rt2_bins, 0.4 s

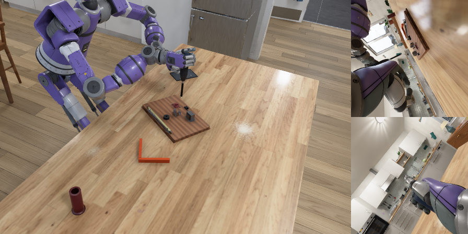R 671 -1 1101, 70 71 8, 71 -70 5, 0, tips 66 95 80, 22 39 79, 5 37 77, -11 35 74. L 545 205 883, 96 22 -19, -23 97 -2, 2, tips 17 -34 106, 18 -59 108, 6 -43 74, -10 -40 66. Base. Camera 1054 -1205 1717, -28 74 -62, 91 41 8

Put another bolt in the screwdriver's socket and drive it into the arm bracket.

0 130 121 127 128 128 125 255 128 128 128 128 128 128 128 128 128 128 128 128 128 128 128 128 128 128 250 128 128 128 128 128 128 128 128 128 128 128 128 128 128 128
